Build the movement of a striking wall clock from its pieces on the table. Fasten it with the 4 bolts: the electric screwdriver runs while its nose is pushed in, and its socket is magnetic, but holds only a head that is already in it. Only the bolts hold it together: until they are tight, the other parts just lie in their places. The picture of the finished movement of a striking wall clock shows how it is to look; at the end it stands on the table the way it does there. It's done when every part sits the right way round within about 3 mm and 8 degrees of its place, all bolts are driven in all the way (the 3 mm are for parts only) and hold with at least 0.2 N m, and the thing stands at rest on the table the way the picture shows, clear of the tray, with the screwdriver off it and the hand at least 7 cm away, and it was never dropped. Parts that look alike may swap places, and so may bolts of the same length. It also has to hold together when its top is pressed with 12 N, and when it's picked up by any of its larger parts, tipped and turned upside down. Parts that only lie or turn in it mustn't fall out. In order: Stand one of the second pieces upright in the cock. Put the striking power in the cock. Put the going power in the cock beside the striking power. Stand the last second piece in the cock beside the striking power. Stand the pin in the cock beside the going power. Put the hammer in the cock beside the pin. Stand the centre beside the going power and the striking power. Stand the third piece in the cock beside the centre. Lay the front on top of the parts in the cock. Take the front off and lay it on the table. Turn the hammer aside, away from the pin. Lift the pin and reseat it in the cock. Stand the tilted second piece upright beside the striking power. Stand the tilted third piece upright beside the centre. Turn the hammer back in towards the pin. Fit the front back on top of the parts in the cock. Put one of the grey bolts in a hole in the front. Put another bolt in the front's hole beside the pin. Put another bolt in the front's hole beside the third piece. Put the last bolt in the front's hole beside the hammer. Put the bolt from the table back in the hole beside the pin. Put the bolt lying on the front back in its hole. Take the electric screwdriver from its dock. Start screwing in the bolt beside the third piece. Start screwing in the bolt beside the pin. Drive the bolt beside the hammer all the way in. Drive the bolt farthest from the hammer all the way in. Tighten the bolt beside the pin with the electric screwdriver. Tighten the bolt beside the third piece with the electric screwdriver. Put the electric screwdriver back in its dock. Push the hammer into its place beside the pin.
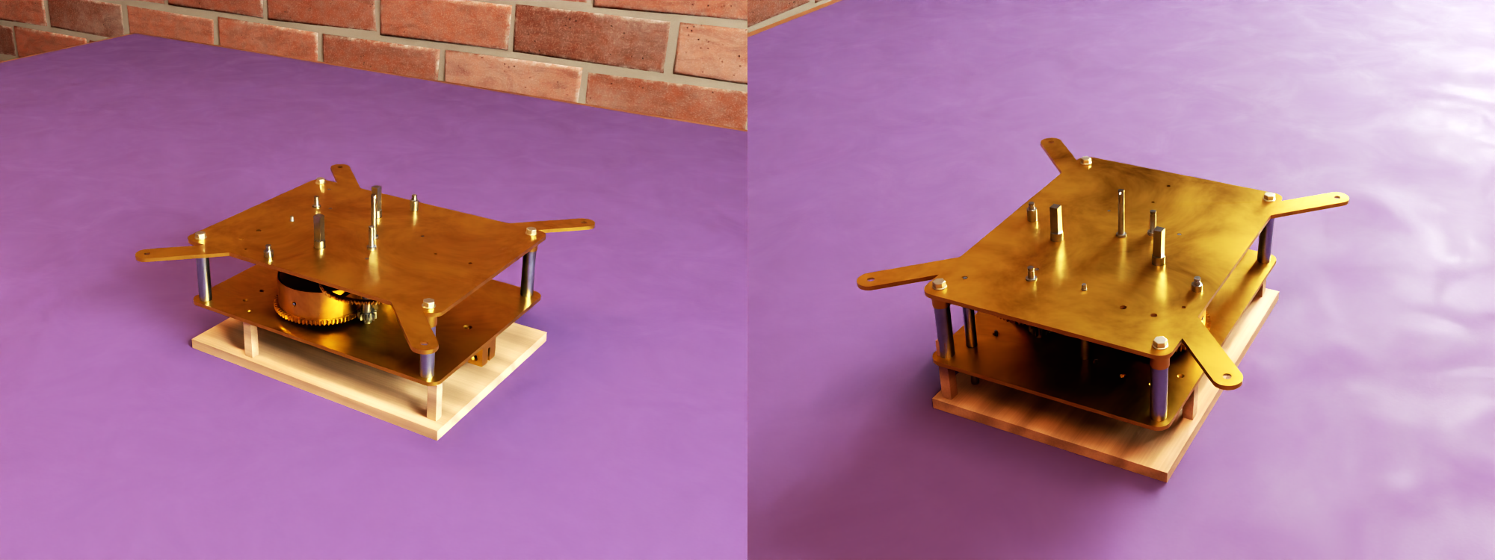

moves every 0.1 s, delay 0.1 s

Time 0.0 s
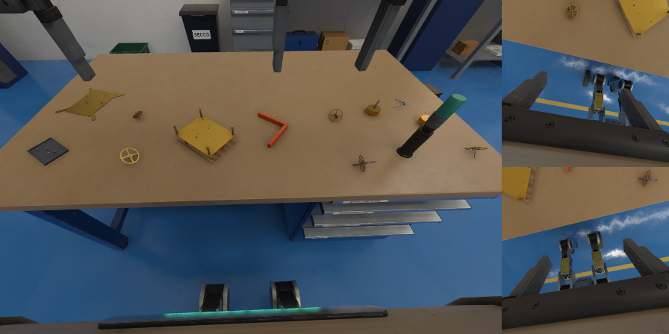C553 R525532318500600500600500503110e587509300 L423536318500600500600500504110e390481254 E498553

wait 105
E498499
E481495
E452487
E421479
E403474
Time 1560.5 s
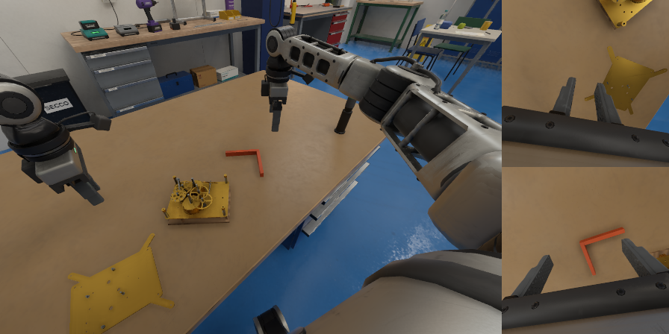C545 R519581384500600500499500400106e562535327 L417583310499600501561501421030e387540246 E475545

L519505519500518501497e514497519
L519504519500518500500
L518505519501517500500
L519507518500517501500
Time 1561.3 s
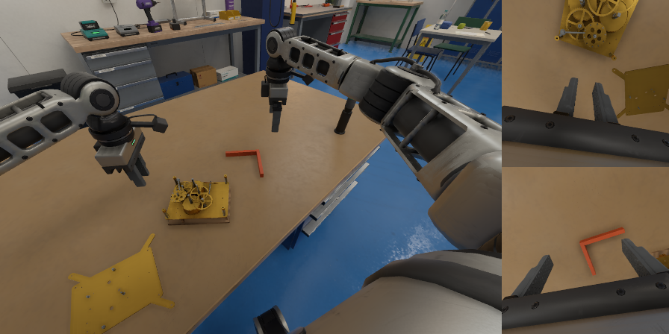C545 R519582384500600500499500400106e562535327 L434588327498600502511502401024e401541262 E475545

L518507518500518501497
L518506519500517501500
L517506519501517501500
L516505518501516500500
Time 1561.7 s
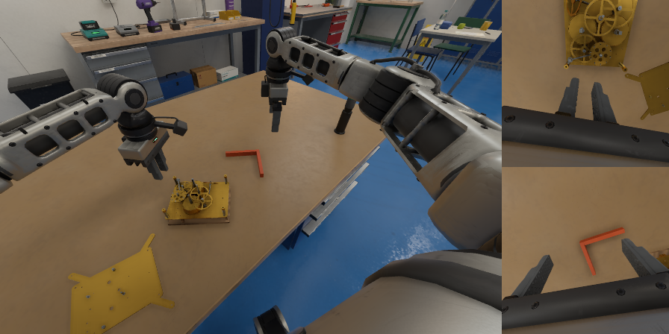C545 R519582384500600500499500400106e562535327 L441591335498600502484501401021e410541269 E475545

L513503514500513500500
L507501507
L502500502501502500503
L500500500501500500500
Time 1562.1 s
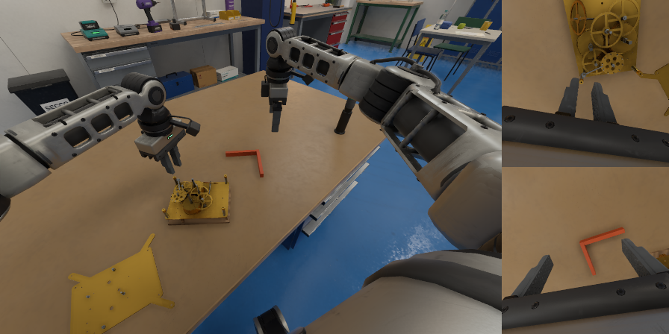C545 R519582384500600500499500400106e562535327 L447593340498600502466501406021e418540274 E475545

hold
hold
L499500500500500500503
L499500500500500500496
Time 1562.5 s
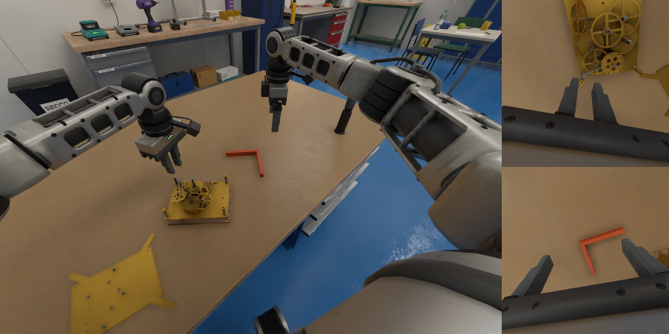C545 R519582384500600500499500400106e562535327 L447593341497600503466502406024e418540273 E475545

hold
hold
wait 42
L501504500499500500496
L501510501
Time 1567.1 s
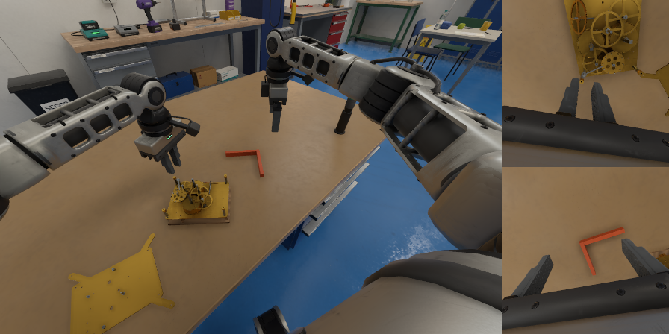C545 R519582384500600500499500400106e562535327 L447593341497600503466502406020e418540273 E475545

L502515501499501500497
L501517500499501499500
L501517499499501499497
L500516500
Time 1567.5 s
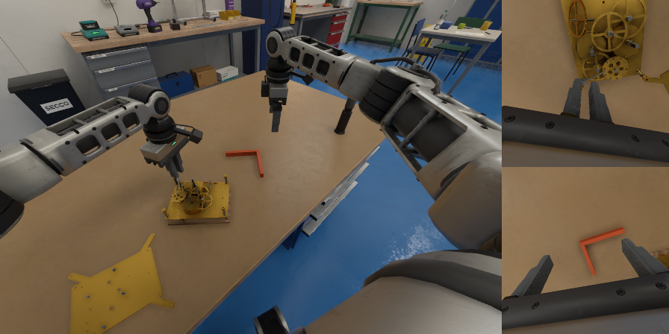C545 R519582384500600500499500400106e562535327 L447600341498600501465500406010e420543274 E475545

L500513500
L500507499
hold
hold
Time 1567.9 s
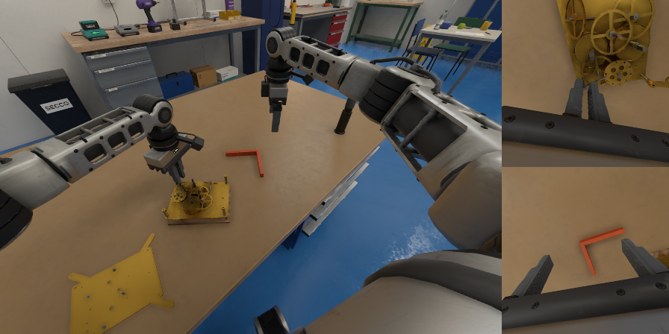C545 R519582384500600500499500400106e562535327 L447604341498600501464500407010e420546274 E475545

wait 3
L500502501
L501503502
L501504502499500500500
L500504501
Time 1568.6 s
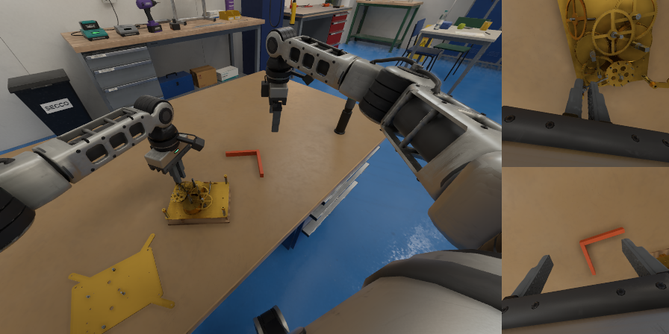C545 R519582384500600500499500400106e562535327 L448605341499600501464500407010e421546274 E475545

hold
L499501500
L499500500500501500503
L500500500500500500503
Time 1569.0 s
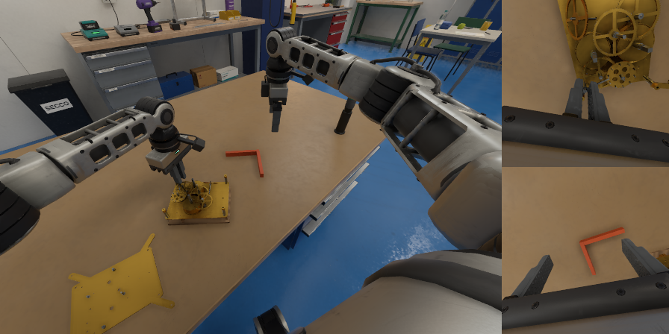C545 R519582384500600500499500400106e562535327 L447606341499600500464500407010e422546274 E475545

L500500500500500500495
hold
hold
hold
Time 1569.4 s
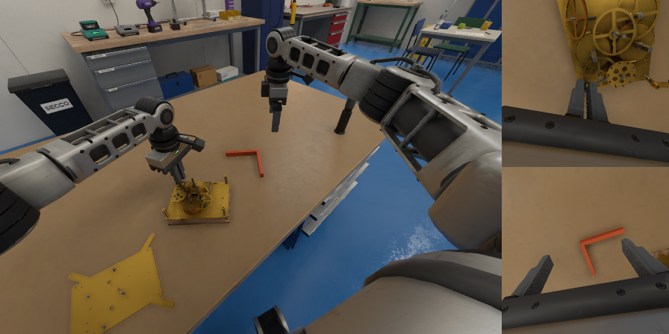C545 R519582384500600500499500400106e562535327 L447606341499600500464500407006e422546274 E475545

hold
L500501500
hold
L500502500
L500502500500500500494
hold
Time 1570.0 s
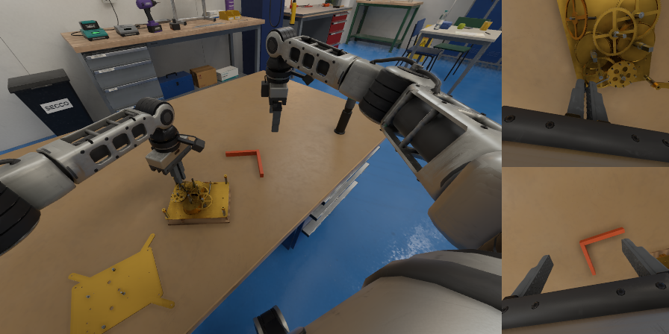C545 R519582384500600500499500400106e562535327 L447606341499600500464500407006e422547274 E475545

hold
hold
hold
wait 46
L500499501500501499500
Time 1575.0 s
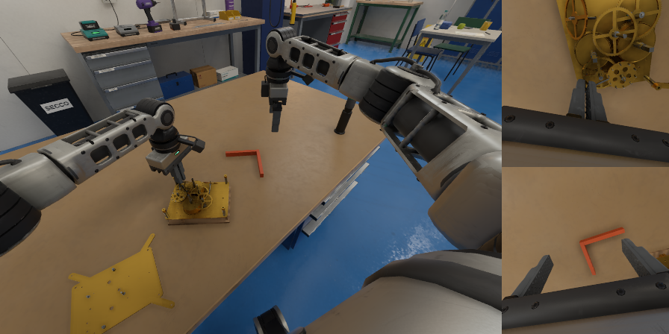C545 R519582384500600500499500400106e562535327 L447606341498600500464499407004e422547274 E475545

L500497501500502499500
L500496501500502499500
L500496501
hold
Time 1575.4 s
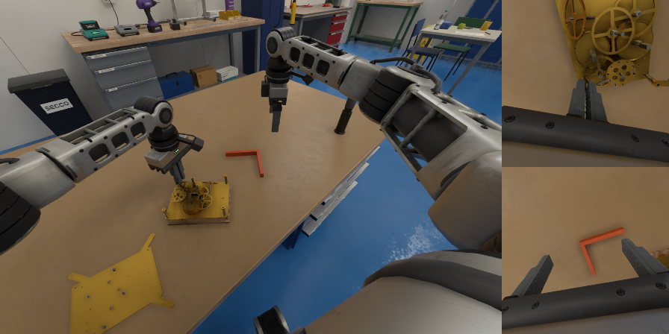C545 R519582384500600500499500400106e562535327 L447605341500600499462499408004e422546274 E475545

hold
hold
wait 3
L500500500501503500500
L499500500501508500500
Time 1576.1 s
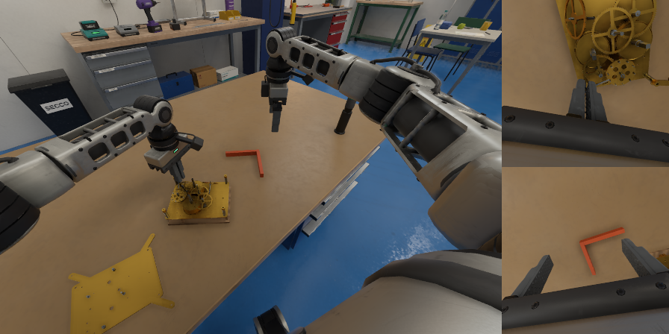C545 R519582384500600500499500400106e562535327 L447605341500600499461499408004e422546274 E475545

L499500500500512499500
L499500500500513499500
L499500500500512500500e497496500
L500500500501512501500
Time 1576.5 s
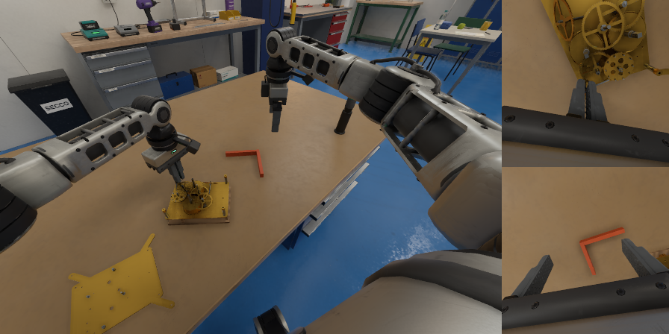C545 R519582384500600500499500400106e562535327 L447605341501600500446500416004e421546274 E475545

L500500500501513500500
L500500500500513500500
L500500500500513500500
L500500499500513500500
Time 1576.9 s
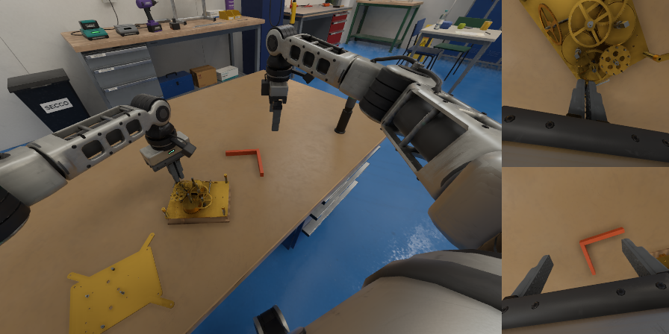C545 R519581384500600500499500400106e562534327 L447604341500600500431500428004e421544274 E475545

L500500499501513500500
L500500499501512500500
L500501499500512499500
L499501500500513499500
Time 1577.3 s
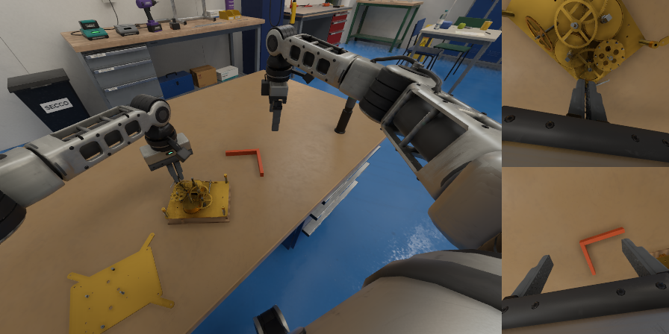C545 R519581384500600500499500400106e562534327 L447604341500600501418500442004e420544274 E475545

L499500500500513500500
L499500499500512500500
L499500499500509500500
L500501500500505500500
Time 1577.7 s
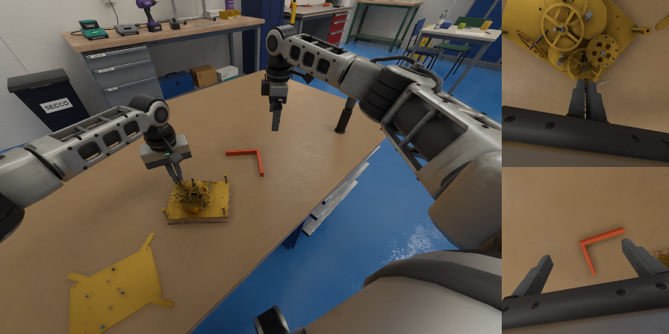C545 R519581384500600500499500400106e562534327 L446604340500600500409500459004e419544273 E475545

L500503500500503500500
L500504500
hold
hold
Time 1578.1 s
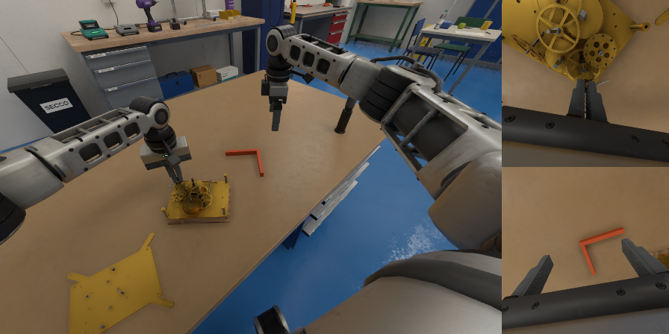C545 R519581384500600500499500400106e562534327 L446605340500600500407500462004e419545273 E475545

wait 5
L500500501
L500500501500500500514
L500500501500500500508
hold
hold
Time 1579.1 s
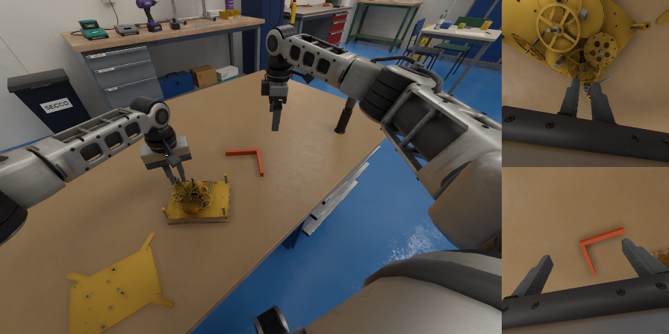C545 R519581384500600500499500400106e562534327 L446605341500600500407500462012e420545273 E475545

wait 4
L500497500
L500490499
L500483500
L500479501
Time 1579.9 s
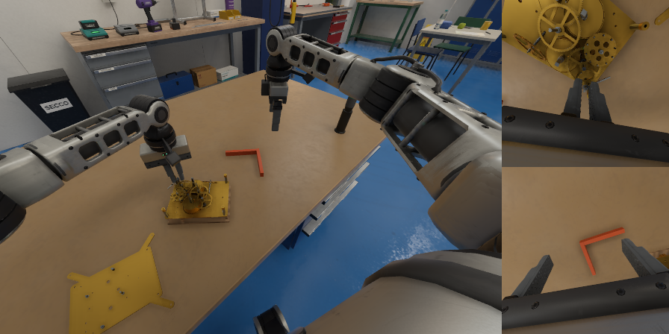C545 R519581384500600500499500400106e562534327 L446603340500600500407500462012e419544273 E475545

L501475501
L500473500
L499476501e498485501
L499488500
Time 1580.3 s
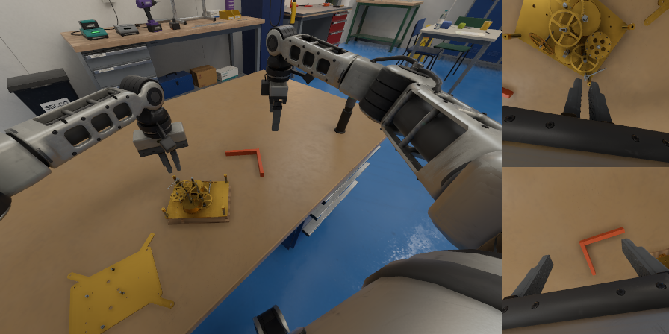C545 R519581384500600500499500400106e562534327 L446593341500600500407500462012e418539274 E475545

hold
L500500500
hold
hold
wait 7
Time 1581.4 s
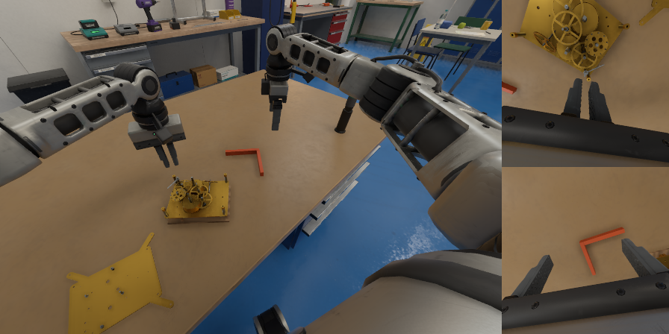C545 R519580384500600500499500400106e562534327 L446589341500600500407500462012e418536274 E475545

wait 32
L500500500500498500505
L500501498500493500500
L500502497500488500500
L501502496500484499500
L502501495500482499500
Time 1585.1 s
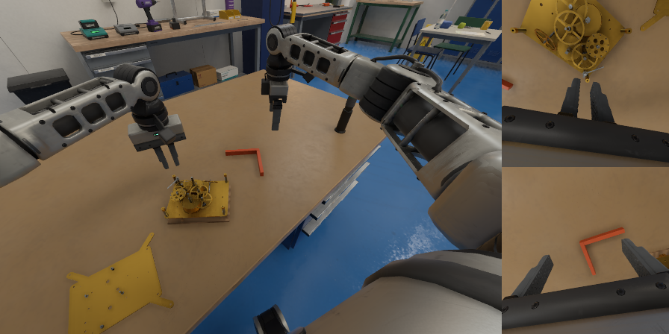C545 R519580384500600500499500400106e562534327 L446589340500600500412500453017e417537274 E475545

L501501495500482499500
L501501495500482499503
L501502496500482499500
L501502496499482500500
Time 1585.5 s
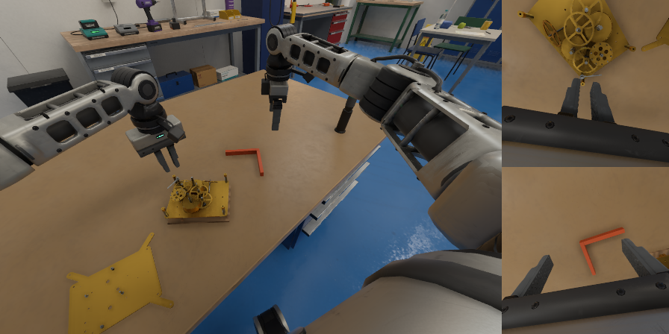C545 R519580384500600500499500400106e562534327 L447590338502600501428502431020e415538272 E475545

L501501496499483500500
L501501496500483499504
L501502496500482499500
L502502496500482499500
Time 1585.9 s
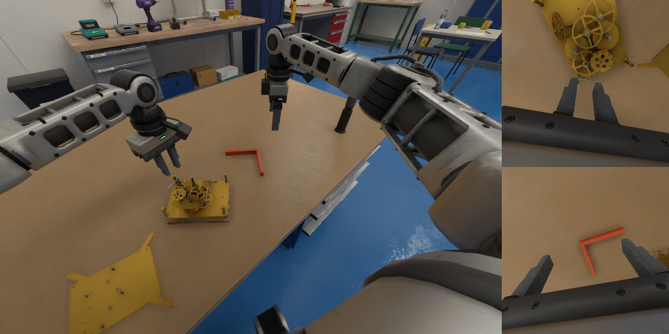C545 R519580384500600500499500400106e562534327 L447591336502600501449502414024e413539271 E475545

L502502496499482499500e497499498
L501502496499482500504
L500501496499482500500
L501502496500483499503
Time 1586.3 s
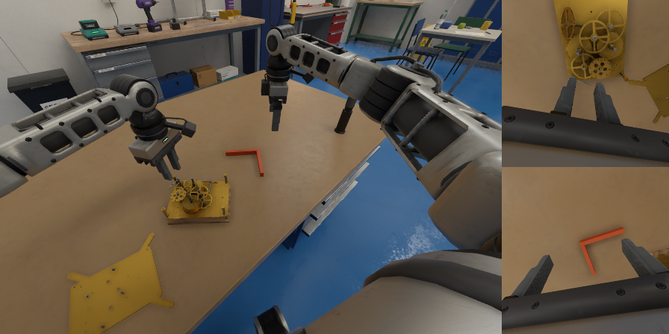C545 R519581384500600500499500400106e562534327 L448592335503600501474502403028e412540270 E475545

L501501496500483499500
L501501496499482499500
L501501496499482499500
L501501496499482499504
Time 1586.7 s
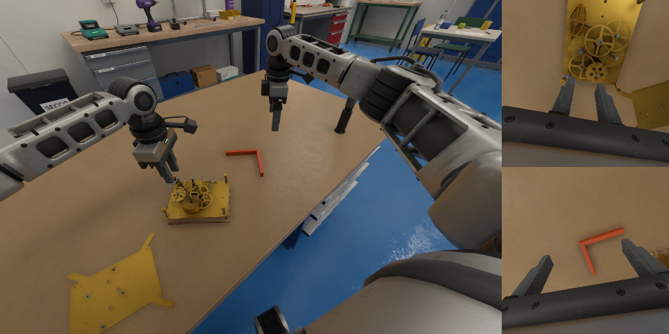C545 R519581384500600500499500400106e562534327 L448592333504600501501501400031e411542269 E475545

L500501496499482499500
L500501496499483500500
L500501496499483500500
L501501496500482499504
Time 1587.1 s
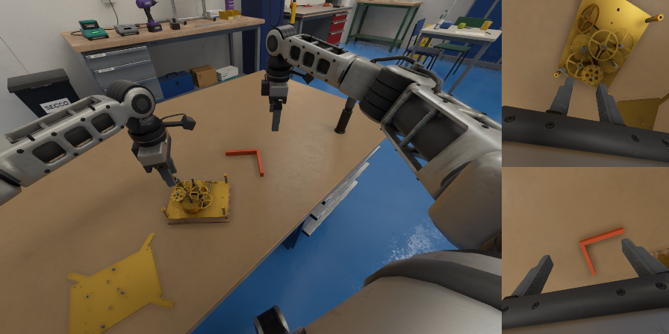C545 R519581384500600500499500400106e562534327 L448593331505600501525500403035e410544268 E475545

L501502496500482499500
L501502496499482499500
L502501496499482499500
L502501497499483499504
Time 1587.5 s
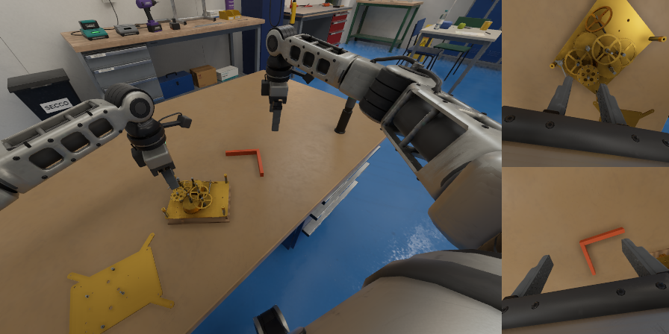C545 R519581384500600500499500400106e562534327 L449594329505600502553499415039e408545267 E475545

L501501497499485499500e498499498
L500501497499487499500
hold
L500501500500498500500
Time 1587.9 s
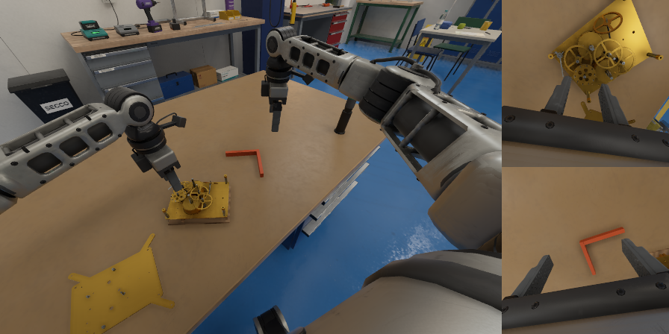C545 R519582384499600500499500400106e562535327 L449595328506600502571497430043e407546266 E475545

hold
hold
hold
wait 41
L500502500
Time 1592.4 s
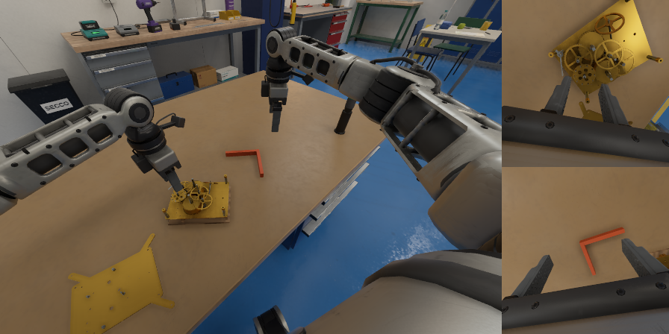C545 R519582384500600500499500400106e562535327 L449595328506600502573497431043e407547266 E475545

L500506499
L500511499
L500514500
L500517500
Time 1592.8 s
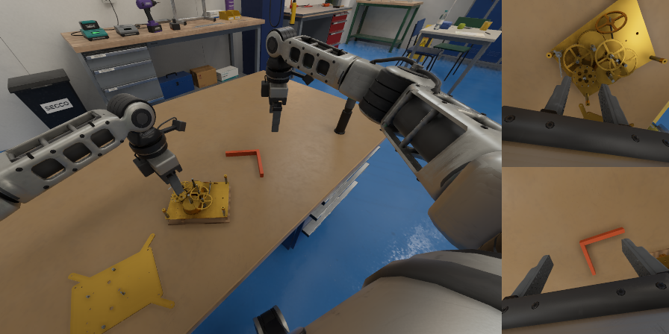C545 R519582384500600500499500400106e562535327 L449598328506600502573497431043e407548266 E475545

L500519500
L501516500
L501508500
hold
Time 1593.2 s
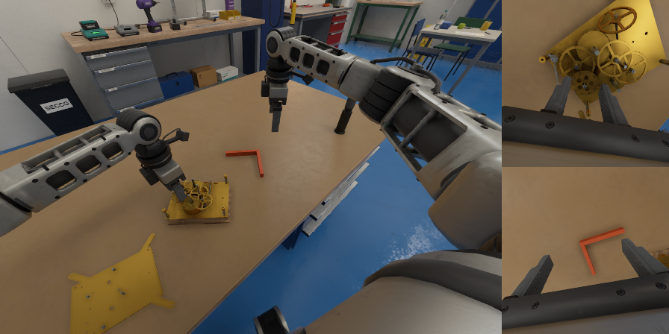C545 R519582384500600500499500400106e562535327 L449605328506600502573497431043e408551265 E475545

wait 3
L500500500
L500503500500500501500
L499505500
L500504499
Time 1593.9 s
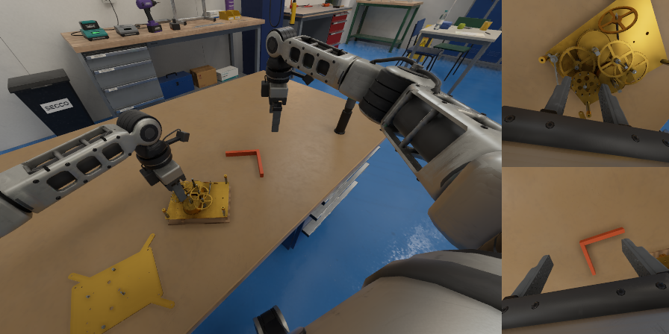C545 R519582384500600500499500400106e562535327 L449606328506600502573497431043e408552265 E475545

hold
L500501500
hold
L500500500
L500500500500500500497
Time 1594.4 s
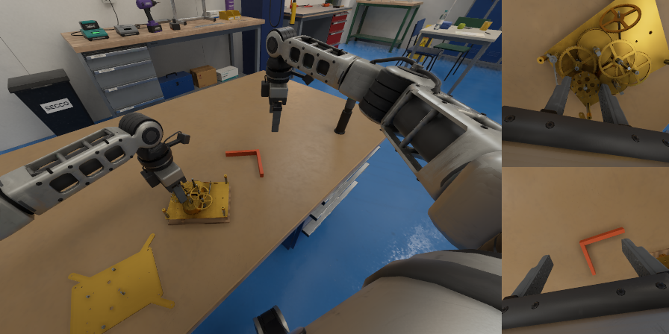C545 R519582384500600500499500400106e562535327 L449607328505600502573497431043e408552265 E475545

hold
L500500500500500500497
hold
L500500500500500500497
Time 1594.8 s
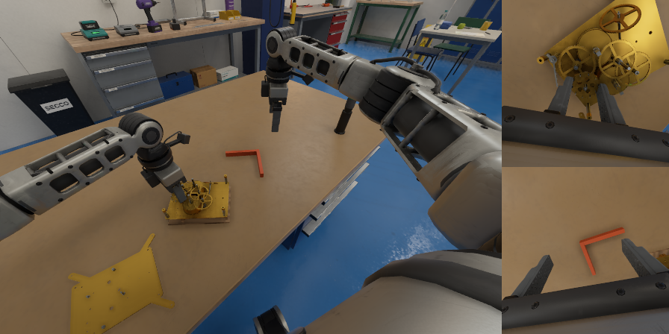C545 R519582384500600500499500400106e562535327 L449607328505600502573497431038e408552265 E475545

hold
hold
L500500500500500500497
hold
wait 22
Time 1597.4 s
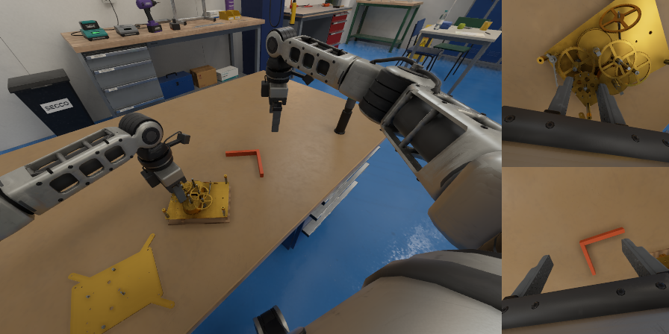C545 R519582384500600500499500400106e562535327 L449607328505600502573497431037e409552265 E475545

hold
hold
hold
hold
hold
hold
hold
hold
hold
hold
hold
hold
hold
hold
hold
hold
hold
hold
hold
L500500500500500500490
L500500500500500500490
L500500500500500500490
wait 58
L500500500501500500500
L500500499503500500500
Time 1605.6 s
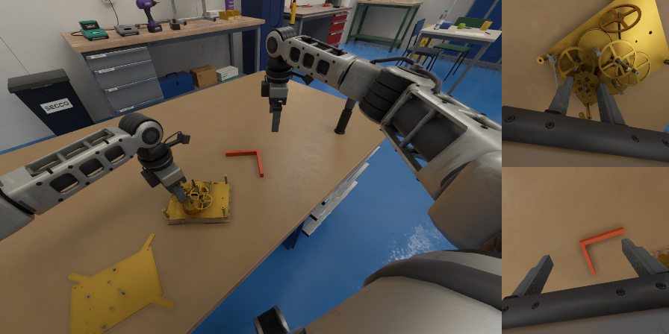C545 R519582384500600500499500400106e562535327 L449607328505600502573497431037e409552265 E475545

L500499498504500500500
L500498498
L500497498
L500495498500500500500
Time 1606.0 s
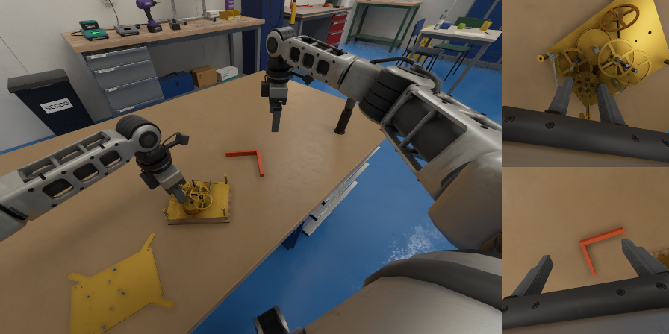C545 R519582384500600500499500400106e562535327 L449606327505600507573501431037e407553263 E475545

L499490499
L499483500
L499477501
L499476500
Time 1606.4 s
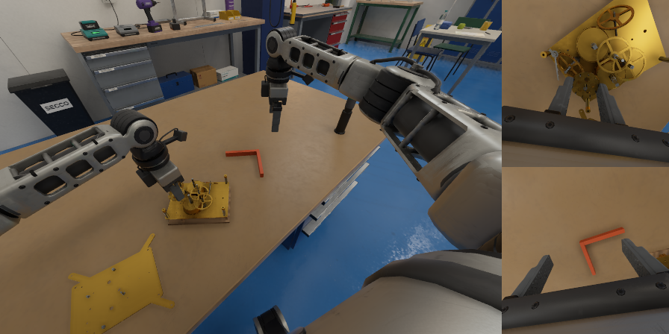C545 R519582384500600500499500400106e562535327 L449602327505600507573501431037e406551263 E475545

L499482499
L500491499
hold
hold
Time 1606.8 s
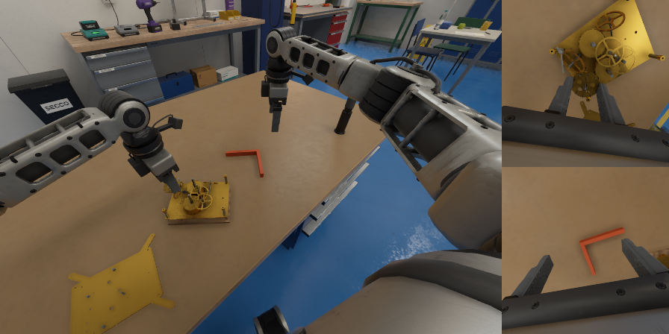C545 R519582384500600500499500400106e562535327 L448594326505600507573501431037e405548264 E475545

hold
hold
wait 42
R498500498500497500497 L493498495
R494501495500491500500 L481494486
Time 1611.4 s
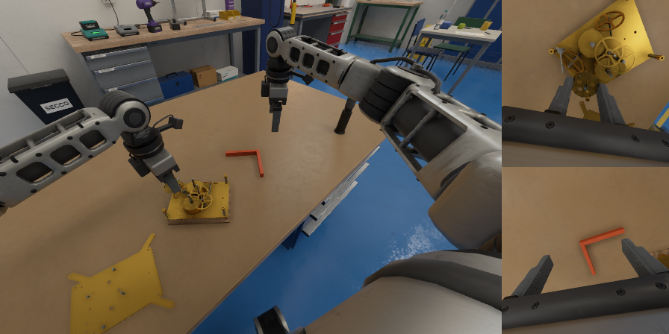C545 R519582384500600500499500400106e562535327 L448594326505600507573501431037e405548264 E475545

R491501493500486500496 L471490478e473494478
R488502492500483499500 L464487472
R487503491500483499496 L461486470
R487503491500482500500 L461486470
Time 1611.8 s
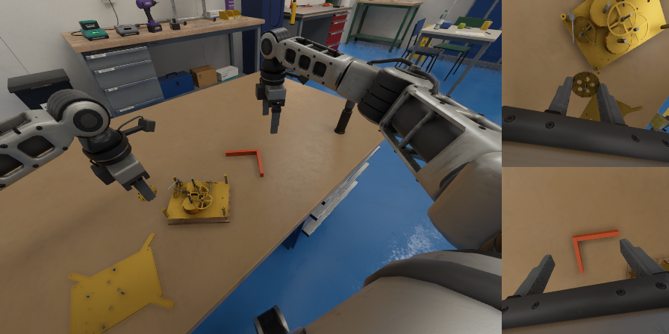C545 R514582381500600500521500402096e561535327 L435589316505600507573501431037e394546254 E475545

R488503491500482500497 L461487470
R487502491499481500500 L461487471
R486502491499481499497 L460488470
R487502491500482499500 L461488467
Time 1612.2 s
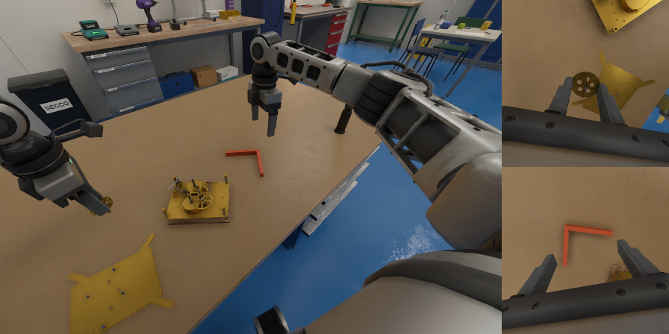C545 R509583377501600500547499412090e560536327 L418584303505600507573501431037e383543238 E475545

R488502491500482500497 L461488467
R488502491500482500500 L461488468
R487503491499481500497 L463488472e491487463
R487503491499481500500e494498501 L468489476
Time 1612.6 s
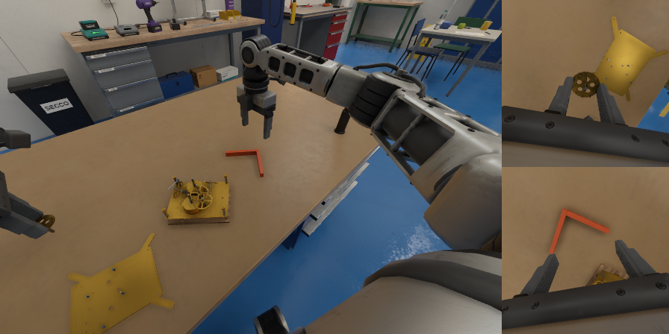C545 R503584373501600500570499428084e558537327 L401578288505600507573501431037e376539220 E475545

R487502491500482500497 L479492484
R487502491500482500500 L491497493
R488505490499482499497
R488503490499482499500
